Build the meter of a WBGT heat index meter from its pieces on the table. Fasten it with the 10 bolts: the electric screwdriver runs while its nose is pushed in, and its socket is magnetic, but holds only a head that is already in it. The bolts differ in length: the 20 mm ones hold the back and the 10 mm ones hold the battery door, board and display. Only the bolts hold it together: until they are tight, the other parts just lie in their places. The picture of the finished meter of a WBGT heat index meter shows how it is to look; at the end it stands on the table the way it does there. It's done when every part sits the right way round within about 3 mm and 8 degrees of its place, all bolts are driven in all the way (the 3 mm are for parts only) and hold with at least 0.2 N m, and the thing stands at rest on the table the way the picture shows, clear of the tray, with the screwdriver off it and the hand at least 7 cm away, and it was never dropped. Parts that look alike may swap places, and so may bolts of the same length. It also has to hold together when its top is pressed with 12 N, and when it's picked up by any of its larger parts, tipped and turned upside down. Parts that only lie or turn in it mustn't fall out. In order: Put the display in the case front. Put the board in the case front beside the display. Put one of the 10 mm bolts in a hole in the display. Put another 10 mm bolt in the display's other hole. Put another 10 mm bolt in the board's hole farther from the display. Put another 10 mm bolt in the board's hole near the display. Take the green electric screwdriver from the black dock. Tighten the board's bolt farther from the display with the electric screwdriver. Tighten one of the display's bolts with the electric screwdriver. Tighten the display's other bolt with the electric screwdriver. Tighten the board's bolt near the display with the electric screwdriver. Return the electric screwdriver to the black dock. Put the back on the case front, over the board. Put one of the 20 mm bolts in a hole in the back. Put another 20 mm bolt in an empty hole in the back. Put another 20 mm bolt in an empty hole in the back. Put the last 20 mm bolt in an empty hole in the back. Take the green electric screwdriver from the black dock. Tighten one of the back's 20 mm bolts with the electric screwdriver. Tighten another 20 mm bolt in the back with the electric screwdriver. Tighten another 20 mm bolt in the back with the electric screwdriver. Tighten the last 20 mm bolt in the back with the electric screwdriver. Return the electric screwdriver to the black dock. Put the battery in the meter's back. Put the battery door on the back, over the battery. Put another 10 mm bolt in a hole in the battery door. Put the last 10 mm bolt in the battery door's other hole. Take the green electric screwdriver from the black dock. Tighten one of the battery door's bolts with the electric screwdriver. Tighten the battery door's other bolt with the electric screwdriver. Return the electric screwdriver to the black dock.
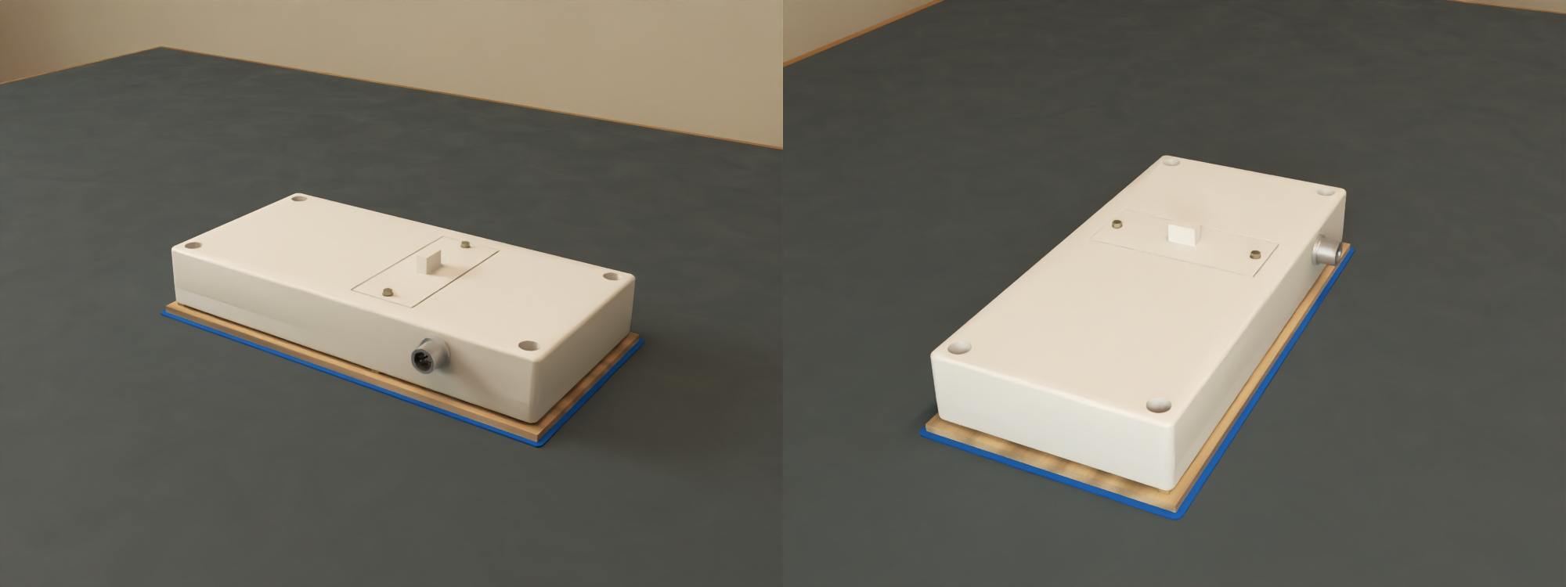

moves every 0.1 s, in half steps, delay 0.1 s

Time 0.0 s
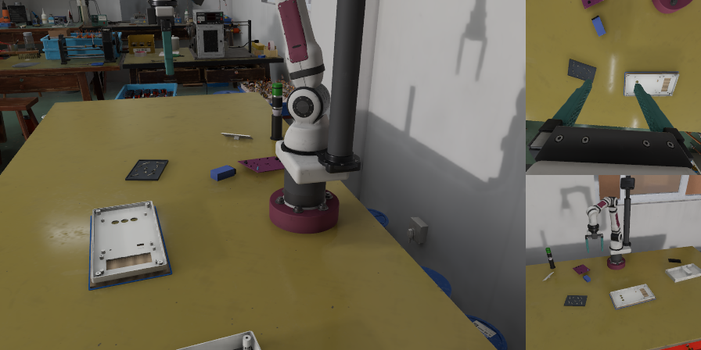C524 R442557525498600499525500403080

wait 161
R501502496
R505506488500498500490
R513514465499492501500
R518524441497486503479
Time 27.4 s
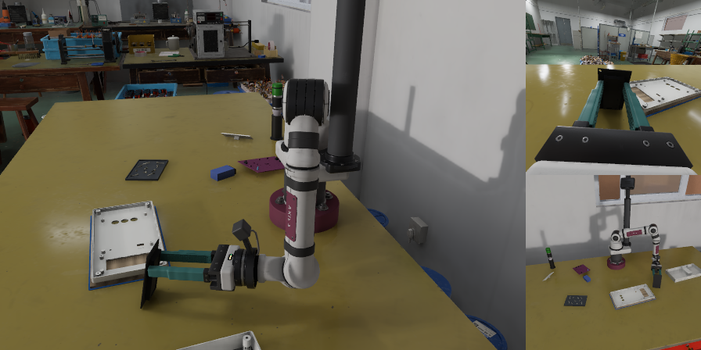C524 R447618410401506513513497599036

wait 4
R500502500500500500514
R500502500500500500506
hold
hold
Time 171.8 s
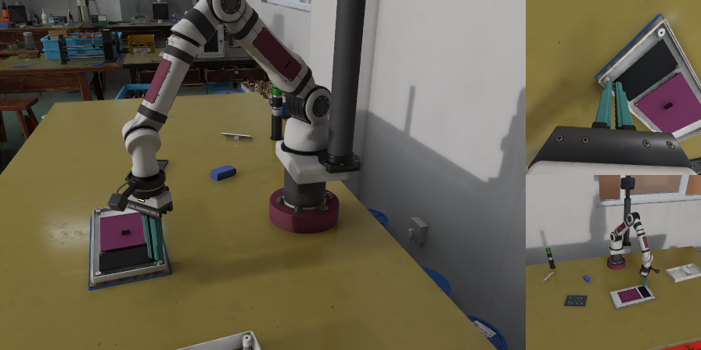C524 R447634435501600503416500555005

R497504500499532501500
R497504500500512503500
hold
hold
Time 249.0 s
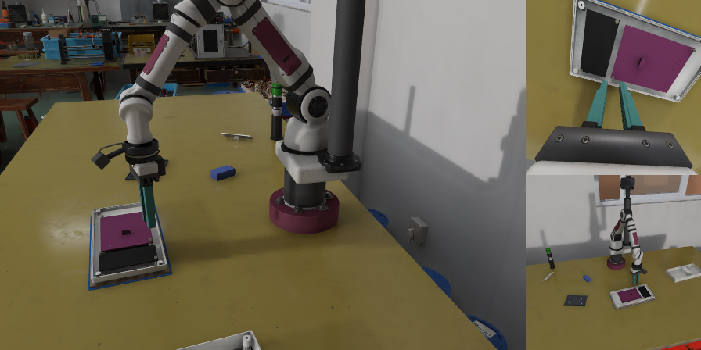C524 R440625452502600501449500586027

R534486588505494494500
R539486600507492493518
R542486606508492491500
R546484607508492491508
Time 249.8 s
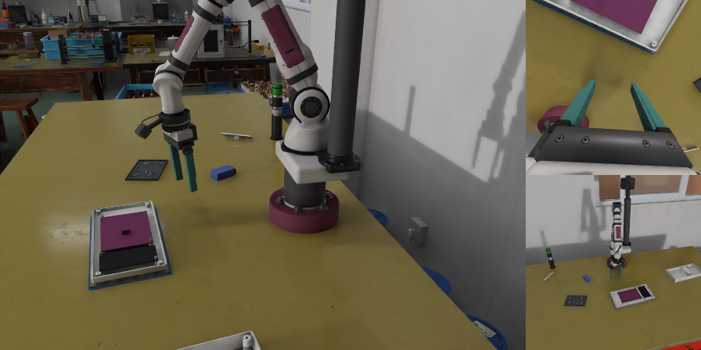C524 R455619491509599508440499580066

R545484606511492491500
R546484604511492491500
R545482606511492491500
R543482610510492492500
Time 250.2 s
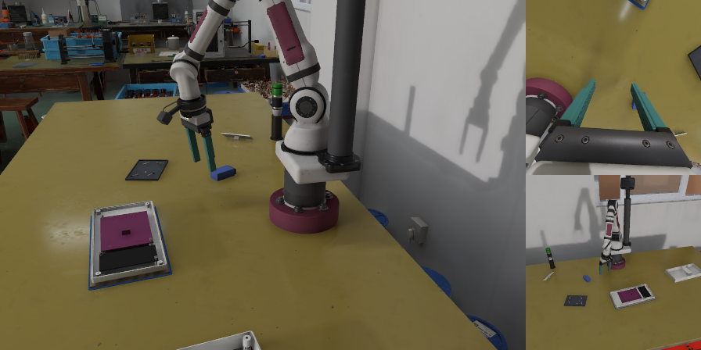C524 R464615512513598514436498577066

R541482610510492492500
R542482608509492490500
R543480607511492491500
R543480607511492491500
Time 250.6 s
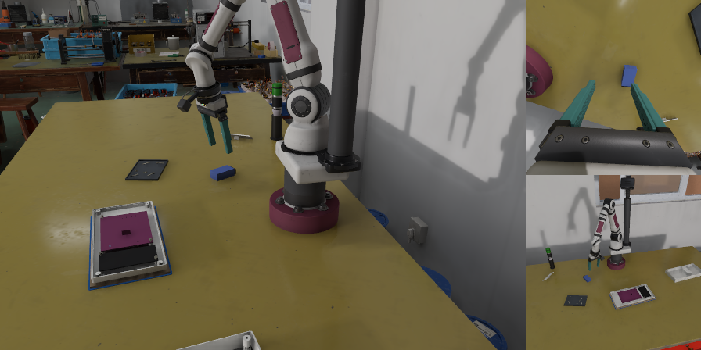C524 R473612535517597518432498573066

R543480607511492491500
R542482608511492491500
R542484608510492492500
R542484608510492492500
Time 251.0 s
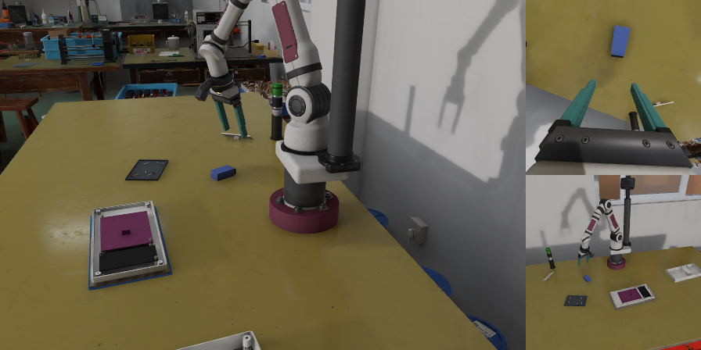C524 R482608557521595524428498569066

R543484607511492491500
R543484607511492491500
R543486610510492492500
R543486610510492492500
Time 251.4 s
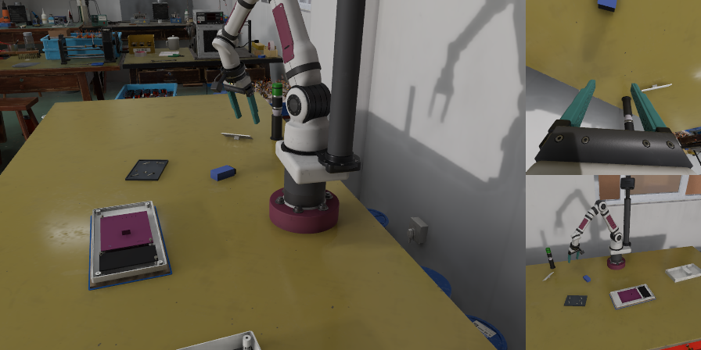C524 R491605579524592530424499565066

R542484608508492491500
R540482607509492490500
R540482607510490492500
R540484607510490492500
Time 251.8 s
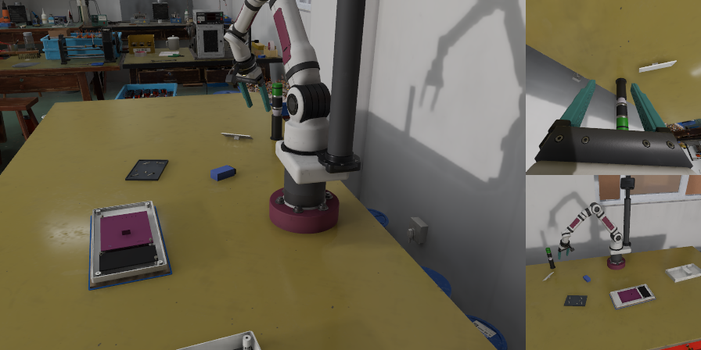C524 R500602601527590535420500561066

R539484603510492492500
R537484596510494492500
R530486571508494494500
R518492543
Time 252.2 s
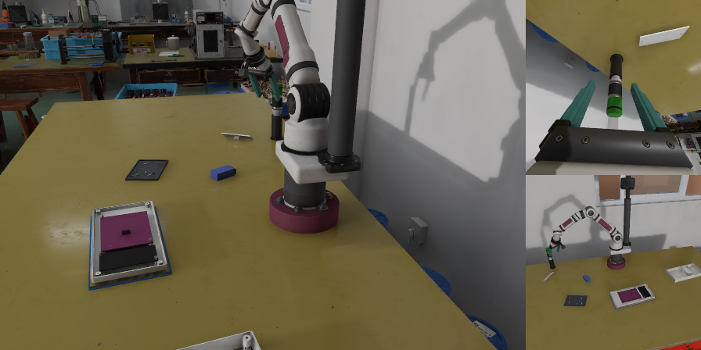C524 R508598622529587540417501556066

R507496522
hold
hold
hold
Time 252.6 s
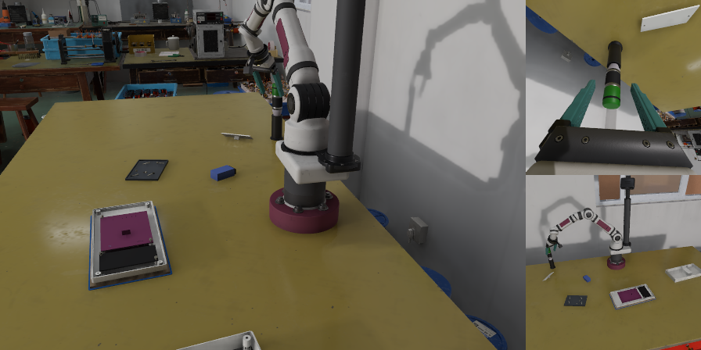C524 R510597628529586542416502555066

hold
hold
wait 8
R501504501
R506514508
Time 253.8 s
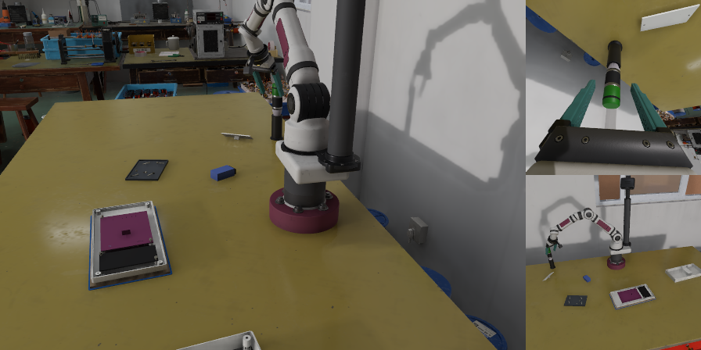C524 R510597628529585543416501555066

R514526518
R521540525
R522548526
R520548526
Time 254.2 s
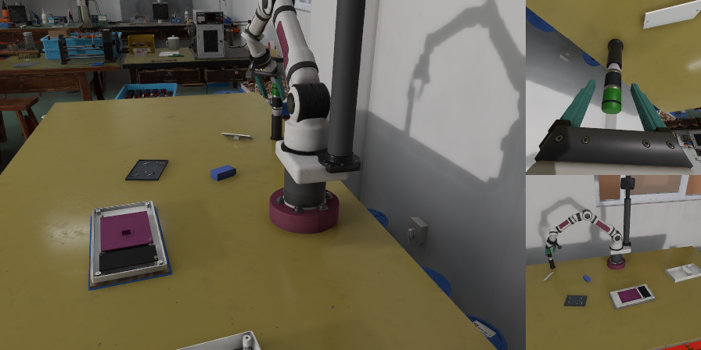C524 R513602631529586542416502555066

R517542520
R511530515
R506520508
hold
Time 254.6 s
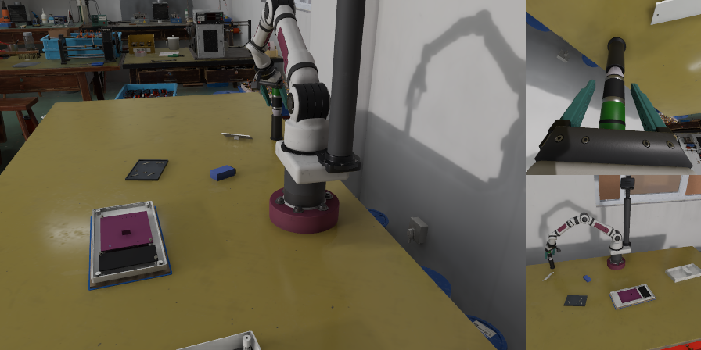C524 R516611636529586542416502555066

R500502503
hold
R500500500501500501460
R500500500501500501460
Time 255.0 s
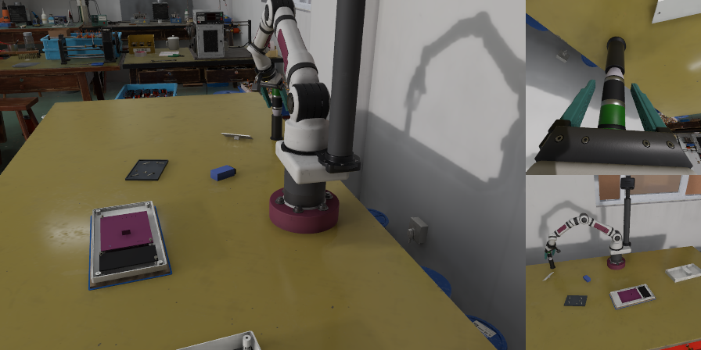C524 R517612636529586543416501555066

R500500500500500500460
R500500500500500500460
R501500499500500500463
hold
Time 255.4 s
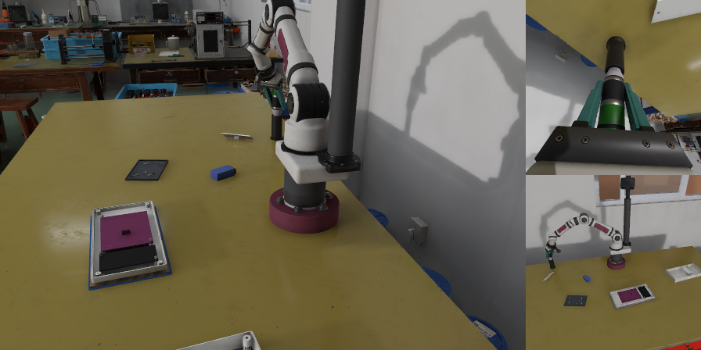C524 R516612636529585543416501555037

hold
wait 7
R500494500
R500484500499500499500
R500456500
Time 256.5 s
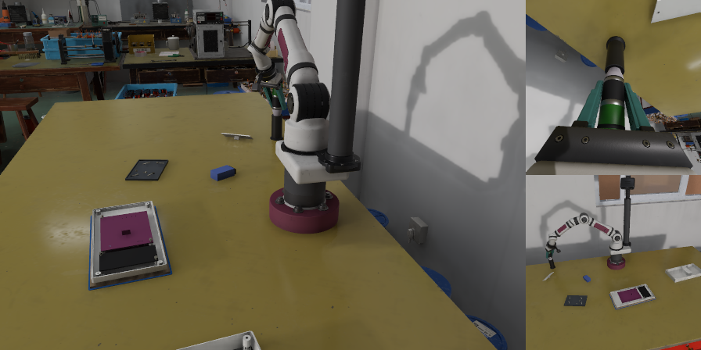C524 R517612636529585543416500555037

R497430500
R497410500
R499406499
R500412500
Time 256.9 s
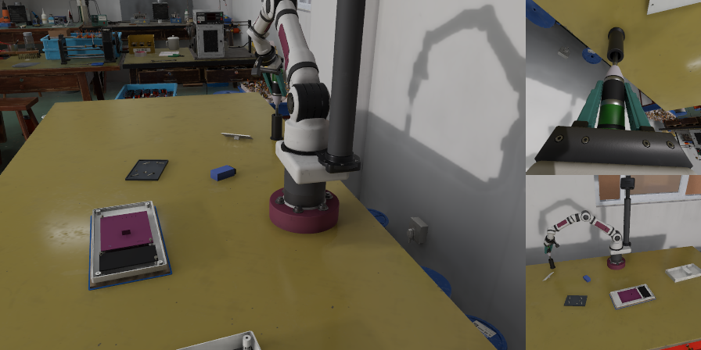C524 R516597636529586543416501555037

R497426497
R488452484501496499500
R476478467501490499500
R459496444500484500500
